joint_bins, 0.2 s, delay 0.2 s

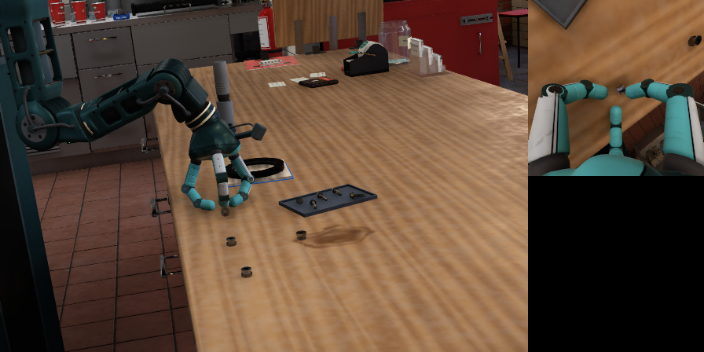R joints -4 -6 117 16 -81 120, 415 7 771, 18 -31 -93, -52 -84 18, 30, tips 0 -22 137, 21 12 137, -21 12 137. Torso joints 647. Base. Camera 995 -1219 1194, -36 89 -27, 93 35 -11

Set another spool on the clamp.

144 139 116 152 111 129 48 128 128 128 128 128 128 128 128 128 128 128 128 128
